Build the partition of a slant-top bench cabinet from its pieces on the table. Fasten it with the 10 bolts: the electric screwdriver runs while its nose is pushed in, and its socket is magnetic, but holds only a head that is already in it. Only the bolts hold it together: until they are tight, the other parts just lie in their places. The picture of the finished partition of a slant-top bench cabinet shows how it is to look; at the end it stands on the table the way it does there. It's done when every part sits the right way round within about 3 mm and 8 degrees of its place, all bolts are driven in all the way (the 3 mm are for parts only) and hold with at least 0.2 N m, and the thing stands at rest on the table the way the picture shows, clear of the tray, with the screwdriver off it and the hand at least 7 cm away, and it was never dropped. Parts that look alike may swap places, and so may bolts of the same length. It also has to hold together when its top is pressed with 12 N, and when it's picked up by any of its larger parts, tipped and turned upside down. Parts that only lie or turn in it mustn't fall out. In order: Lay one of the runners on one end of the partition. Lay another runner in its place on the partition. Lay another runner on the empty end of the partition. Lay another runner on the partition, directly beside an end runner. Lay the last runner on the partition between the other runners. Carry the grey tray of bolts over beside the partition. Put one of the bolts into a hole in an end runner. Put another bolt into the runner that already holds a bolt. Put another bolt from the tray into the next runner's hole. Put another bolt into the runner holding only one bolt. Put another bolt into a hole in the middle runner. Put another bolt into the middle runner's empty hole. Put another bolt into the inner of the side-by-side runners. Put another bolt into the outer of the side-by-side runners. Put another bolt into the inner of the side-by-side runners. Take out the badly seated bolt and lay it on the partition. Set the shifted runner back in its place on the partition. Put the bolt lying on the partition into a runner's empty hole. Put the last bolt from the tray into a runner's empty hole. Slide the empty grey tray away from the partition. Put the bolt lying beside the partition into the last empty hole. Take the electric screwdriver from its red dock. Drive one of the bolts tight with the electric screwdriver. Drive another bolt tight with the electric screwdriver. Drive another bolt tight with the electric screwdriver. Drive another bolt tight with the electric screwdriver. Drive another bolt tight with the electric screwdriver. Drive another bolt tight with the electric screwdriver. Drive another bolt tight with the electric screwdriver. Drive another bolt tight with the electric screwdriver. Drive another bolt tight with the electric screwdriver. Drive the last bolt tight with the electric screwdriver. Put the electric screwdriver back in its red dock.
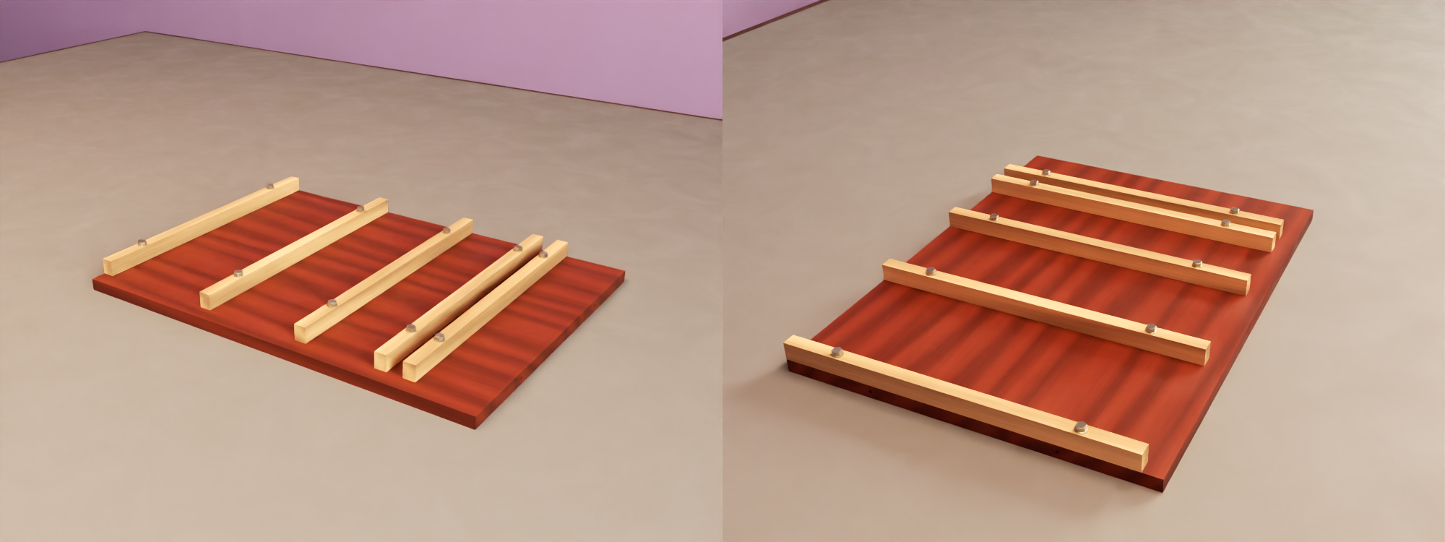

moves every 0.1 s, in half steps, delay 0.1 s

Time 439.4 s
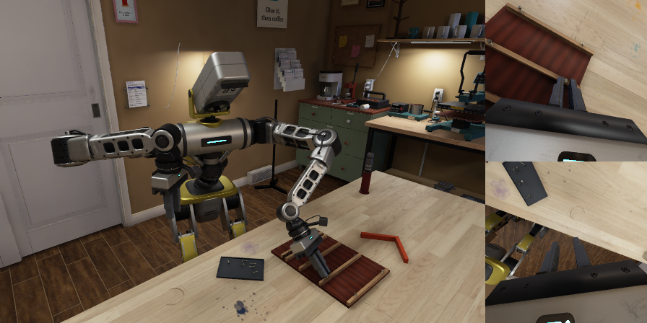C521 R452608431500600500473500404027e382566444 L564661432551573455440493420011e574578500

hold
hold
hold
hold
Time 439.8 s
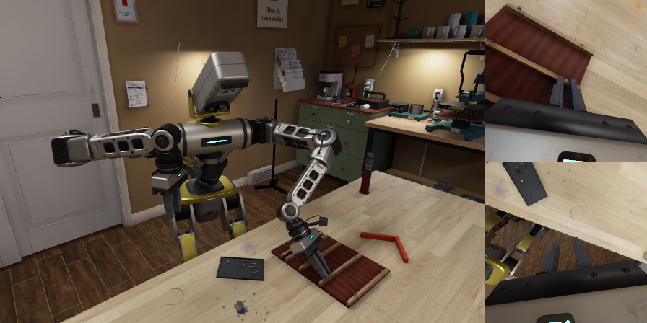C521 R452608431500600500473500404027e382566444 L564661432551573455440493420011e574578500

hold
hold
hold
hold
